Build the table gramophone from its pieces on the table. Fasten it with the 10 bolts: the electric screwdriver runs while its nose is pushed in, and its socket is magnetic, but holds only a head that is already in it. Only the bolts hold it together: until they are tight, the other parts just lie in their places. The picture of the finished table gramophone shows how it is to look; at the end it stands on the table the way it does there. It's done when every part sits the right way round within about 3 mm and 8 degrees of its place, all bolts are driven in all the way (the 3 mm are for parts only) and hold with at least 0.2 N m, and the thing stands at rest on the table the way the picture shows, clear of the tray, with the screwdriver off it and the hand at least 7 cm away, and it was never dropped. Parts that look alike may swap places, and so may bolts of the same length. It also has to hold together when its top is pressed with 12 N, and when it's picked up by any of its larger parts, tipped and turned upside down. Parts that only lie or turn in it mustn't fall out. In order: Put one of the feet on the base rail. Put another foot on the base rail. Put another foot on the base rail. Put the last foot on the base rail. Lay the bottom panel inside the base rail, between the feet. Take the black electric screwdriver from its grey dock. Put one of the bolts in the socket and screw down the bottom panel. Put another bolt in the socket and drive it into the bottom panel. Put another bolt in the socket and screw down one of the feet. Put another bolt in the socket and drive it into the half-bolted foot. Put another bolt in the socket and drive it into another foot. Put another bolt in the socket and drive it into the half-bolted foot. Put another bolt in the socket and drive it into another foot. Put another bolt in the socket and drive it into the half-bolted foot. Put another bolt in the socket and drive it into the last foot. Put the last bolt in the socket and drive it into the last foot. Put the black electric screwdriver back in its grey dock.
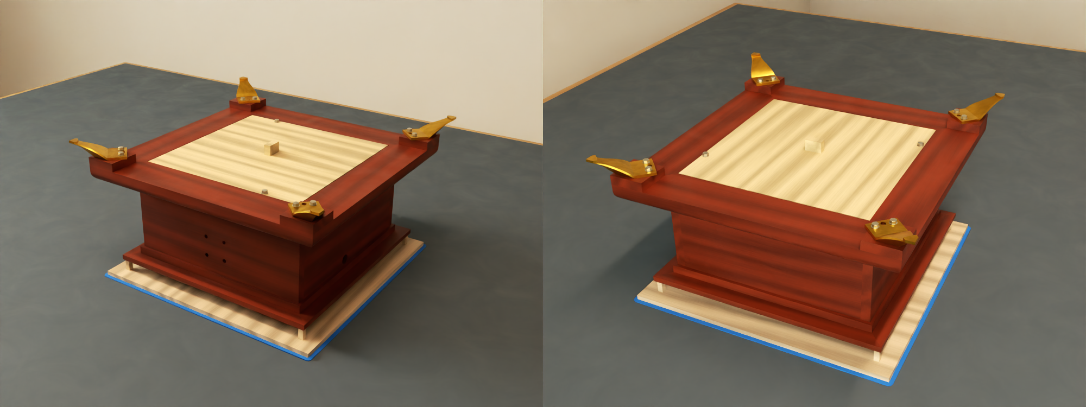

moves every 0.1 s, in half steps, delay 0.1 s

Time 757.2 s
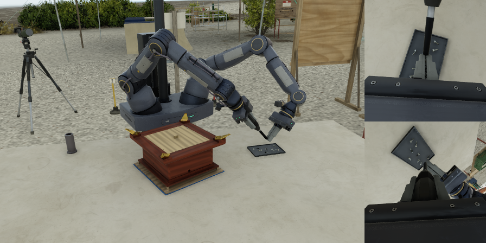C522 R576625558560576525521455587031e479535561 L595649565440576475461500592001e594550625

R498498499450438479500
R498498499443430475500
R498498499441426474500
R500496500441426474500
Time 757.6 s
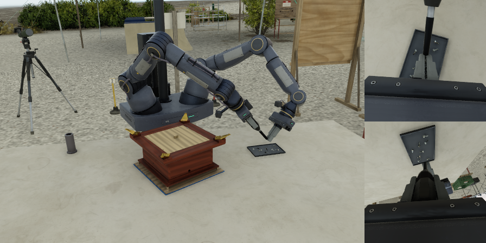C522 R576625558561576525470493595031e476538557 L595649565440576475461500592001e594550625

R500496500448436478500e487522474
R499496502456446480500
R497498501474468485500
hold
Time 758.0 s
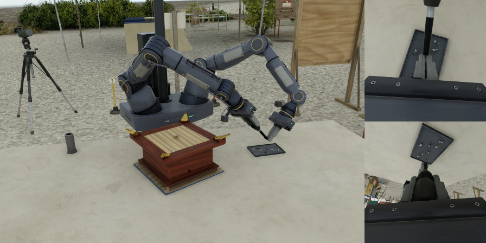C522 R576625557561575525438526574031e474541553 L595649565440576475461500592001e594550625

hold
R500496500500500500500
hold
hold
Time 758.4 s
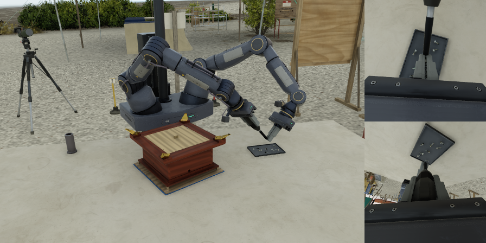C522 R576625557560576525437526573031e474542553 L595649565440576475461500592002e594550625

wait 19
L497500501500500500515
L497500501500500500508
hold
hold
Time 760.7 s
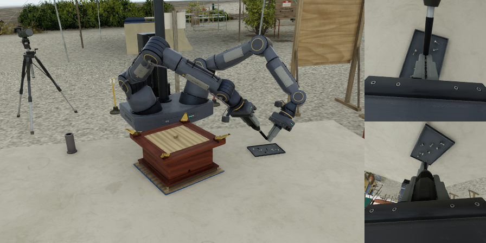C522 R576625557560576525437526573031e474542553 L595649565440576475461500592002e594550625

hold
hold
hold
R495494502
R491492500
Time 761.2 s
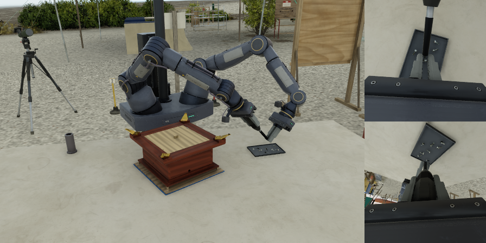C522 R576625557561576525437526573031e474541553 L595649565440576475461499592009e594550625

R484482496
R474470490499500502500
R458458481498500503500 L497496501499504497500
R446452474496500507500 L497498501496506495500
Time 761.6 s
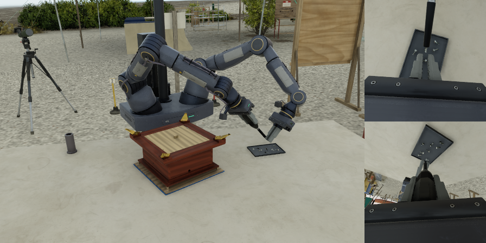C522 R571620555560577524437526573031e469537553 L595649565440576476462500592009e594550625

R436446466496500511500 L497500501491514488500
R429442467495500513500 L498502499487526479503
R425440462494500515500 L499502497483538470503
R427442463494500515500 L499504497481546464503
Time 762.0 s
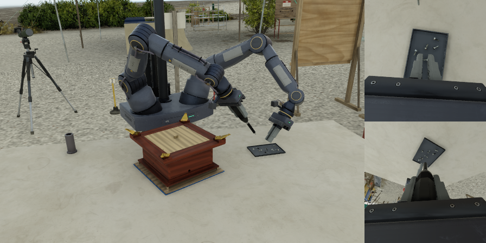C522 R557609548552583521435523572031e459527558 L595650565448582478480513597009e592547625

R429442462494500515500 L499504497481552464503
R428440461494500515500 L497504498482556462496
R425442462494500515500e461476517 L497504498484558463500
R426442465494500515500 L498504496487558465500
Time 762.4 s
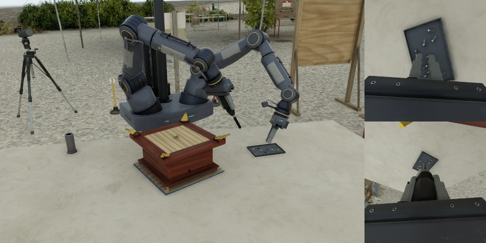C522 R542597540543589518432518571031e451520563 L595651564464592484524525594007e588543623

R425440462491500516500 L499506497492560466500
R427444463491500516500 L499506497495560465500e480490482
R427456463494500515500 L499504497498560467500
R425468462494500515500 L499504497501560470500
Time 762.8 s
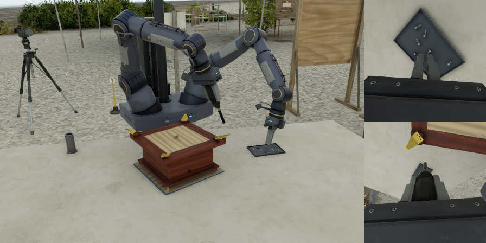C522 R527586532532594513431514571031e444516567 L595653563482598492567518572007e584540620

R420478459494500515500 L500508496501558473500
R419488461494500515500 L499510497504550477504
R417496460493500517500 L498512499504540481504
R421502460493500517500 L499510502502526488504
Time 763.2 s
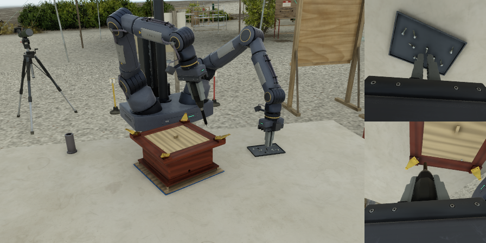C522 R510583523521597508429510570031e439514569 L595655562497600498591503541007e580539615

R421504460494500515500 L501508503501512494504
R421504460494498515500 L499504502501504498497
R420502459494500515500 L500502500
R420502459494500515500
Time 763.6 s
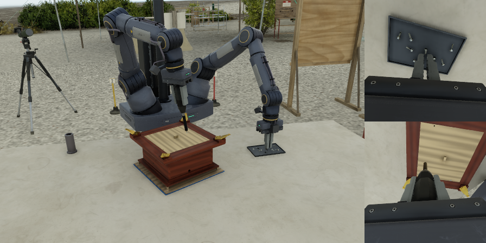C522 R493585514510599504428505569031e436514569 L595657562500600499593501536006e579540614

R427506466495500513500
R436510471495500513500e486506492
R455512479495500509500
R471512486497500505500
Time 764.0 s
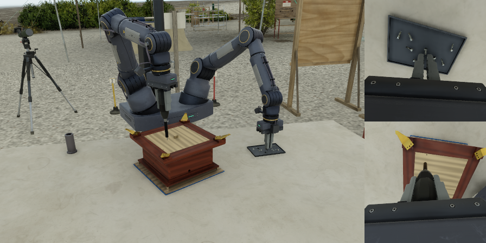C522 R480587507502600500428501569031e433515568 L595657562500600499593501536006e579540614

R485510494
R495506502
R498502503
hold
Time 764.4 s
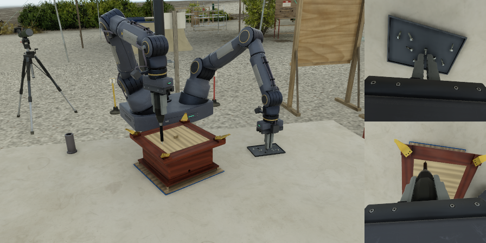C522 R478589506501600500428501569031e432515568 L596657562500600499593501536006e579540614

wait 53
R499498502
R499502502 L499502502500498500500
R500508504 L499506502500496500500
R500514504 L499510502500496500500
R500516504 L499512502500496500500
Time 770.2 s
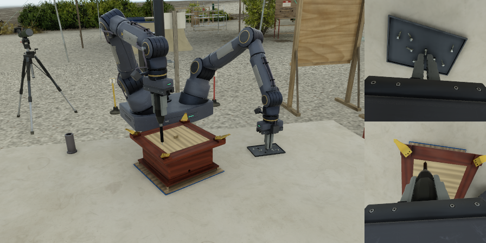C522 R478591506501600500428501569031e433515568 L595658562500600499593501538006e579541613

R498512503 L501510503
R499504502 L500508504
R499500502 L497504505
R501500503 L497504505
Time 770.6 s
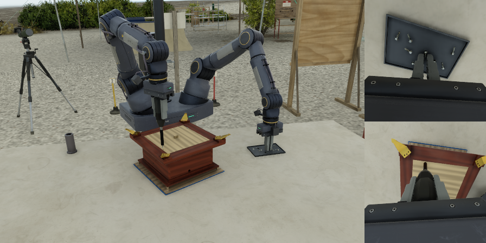C522 R478594506501600500428501569031e433515567 L595660562500600499592501539006e579542613

R500502504
L498500503500500500497
R499500502
hold
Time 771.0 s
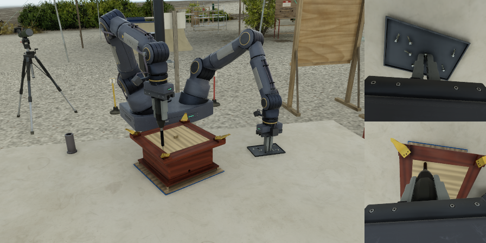C522 R478594507501600500428501569031e433515567 L595661563500600499592501539006e579542613

R499500502
hold
R497498501
R498498499 L499498502500500500497
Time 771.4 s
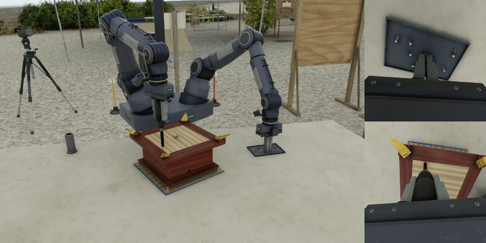C522 R478595507501600500428501569031e433516567 L595661563500600499592501539002e579542613

R502498501
R502498504
R501498507
R497498505
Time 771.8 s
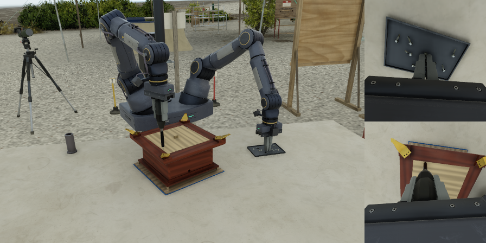C522 R479595507500600500428500569031e433516567 L595660563500600499592501539002e579542613

R496496502
R496498500
hold
R499500502
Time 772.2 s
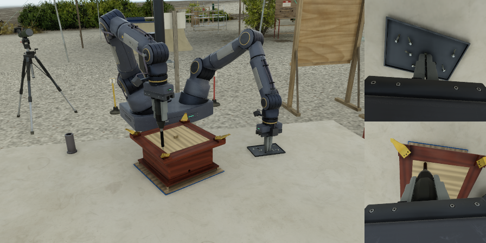C522 R478595507501600500428501569031e433516567 L595660563500600499592501539002e579542613

hold
R499498502499500502500
hold
hold
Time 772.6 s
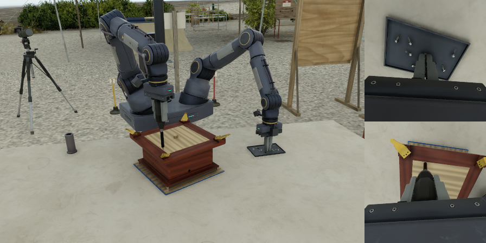C522 R478596507501600500428501569031e433516567 L595660563500600499592501539002e579542613

hold
hold
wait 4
R499498502
R499500502 L499494502
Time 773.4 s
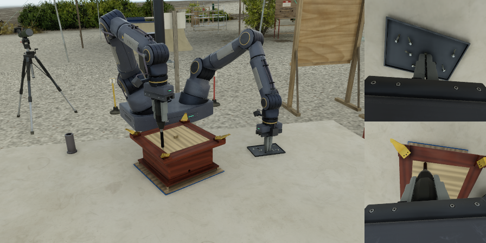C522 R478596506501600500428501569031e433516567 L595660563500600499592501539002e579542613

R499504502 L499486502499494502500
R499506502 L498480503497486505500
R499508502 L500480504496472511500
R499508502 L500480504495458520500
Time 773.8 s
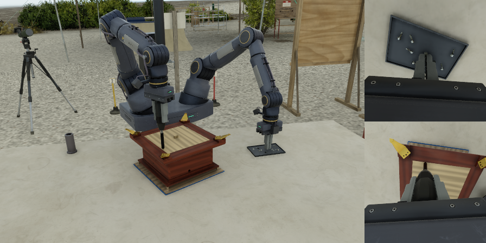C522 R478597506501600500428501569031e433516566 L595657563496600497587505549002e580540615

R499512502 L501484503497448526500
L501486503498444529500
R499508502 L498488503499442530500
L500488504503440531500
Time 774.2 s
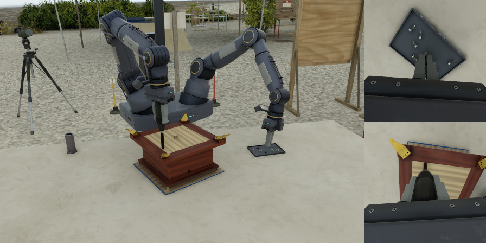C522 R478598507500600500428501569031e433516566 L595654564478597490558521579002e585541620

R497508501 L498488503507442532500
L498488503509442533500
L498488503511444534500
R499508502 L501488503514446536500
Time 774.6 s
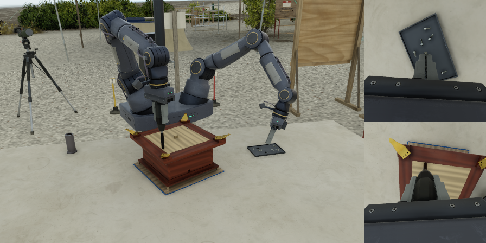C522 R478598506501600500428501569031e433516566 L595652564461591484514523596002e590544624

L499488502516448537500
L498488503519448536500
L498488503518454533500
R496508502 L496490502516464528500
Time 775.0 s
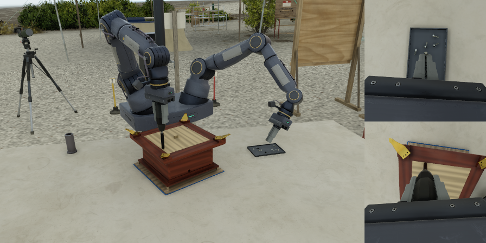C522 R479598507500600500428500569031e433516566 L595650565446581477473509596002e593549625

L496494502511476520500
L499496502506486513500
L500496500
hold
